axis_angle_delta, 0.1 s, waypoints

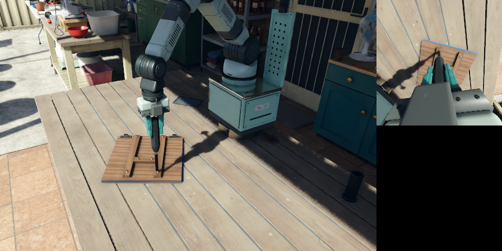R 489 139 206, 0 0 -100, 100 -10 0, 29. Camera 830 963 729, -43 -75 -49, -87 50 0

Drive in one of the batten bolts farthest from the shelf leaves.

position: -0.1 0.1 -0.4; rotation: 0.78 0.60 0.18 0.2; gripper: 0.0
